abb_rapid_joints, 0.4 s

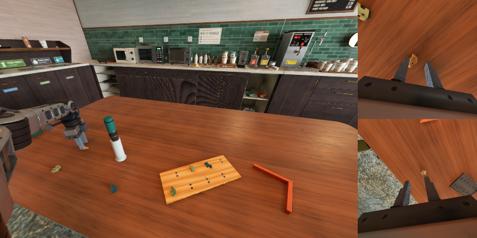R joints 129 73 -120 116 -77 92 -40, 369 -330 181, 1 0 -100, 99 -17 0, 33. L joints 76 73 -93 34 -78 77 -87, 351 702 24, 0 1 -100, 72 69 1, 37. Torso joints 326. Base. Head 26 30. Camera 121 39 464, 78 37 -51, 43 -90 0
T_ROB_R: MoveAbsJ [129.0,73.1,-120.5,116.3,-77.5,91.6,-39.7], vmax, fine, tool0;
T_ROB_R: g_MoveTo 32.6;
T_ROB_L: MoveAbsJ [75.5,73.2,-93.1,33.5,-78.2,77.1,-87.1], vmax, fine, tool0;
T_ROB_L: g_MoveTo 37.0;
Set_torso [326.2];
Set_base [0.0,0.0,0.0];
Set_head [25.6,30.5];

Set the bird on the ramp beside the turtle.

T_ROB_L: MoveAbsJ [75.9,76.1,-93.2,39.3,-79.1,76.6,-84.2], vmax, fine, tool0;
Set_head [25.5,30.5];
